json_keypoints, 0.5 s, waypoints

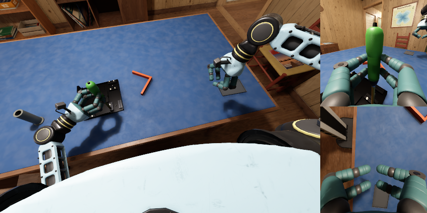R 365 -304 952, -2 26 -97, 99 11 0, 9, tips 19 -13 109, 19 13 109, -19 13 109, -19 -13 109. L 440 183 921, 64 -77 2, -77 -64 0, 22, tips 19 20 130, 19 -18 130, -19 -18 130, -19 20 131. Base. Camera 110 -16 1370, 43 -10 -90, -22 -97 0
{"right": {"points": [367.8, -334.9, 1067.5, 350.5, -305.3, 951.5, 379.5, -302.2, 951.7], "thumb": [18.6, -12.6, 108.7], "index": [18.6, 12.9, 109.0], "middle": [-18.6, 12.9, 109.1], "ring": [-18.6, -12.9, 109.0]}, "left": {"points": [363.4, 275.6, 918.1, 423.5, 169.7, 920.8, 455.9, 196.4, 920.8], "thumb": [18.8, 19.9, 130.2], "index": [18.6, -18.1, 130.0], "middle": [-18.6, -18.5, 130.3], "ring": [-18.6, 19.6, 130.7]}, "base": [0.0, 0.0, 0.000]}

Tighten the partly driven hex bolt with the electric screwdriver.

{"right": {"points": [369.5, -333.5, 1067.3, 352.1, -304.0, 951.4, 381.0, -301.0, 951.4], "thumb": [18.6, -12.3, 108.7], "index": [18.6, 12.3, 109.0], "middle": [-18.6, 13.4, 109.1], "ring": [-18.6, -13.1, 108.6]}, "left": {"points": [363.8, 276.1, 912.9, 429.3, 174.6, 915.0, 450.4, 191.8, 914.8], "thumb": [18.2, -7.9, 115.9], "index": [17.6, 20.6, 105.2], "middle": [-18.6, 22.3, 104.4], "ring": [-18.6, -21.6, 104.6]}, "base": [0.0, -0.2, 0.000]}
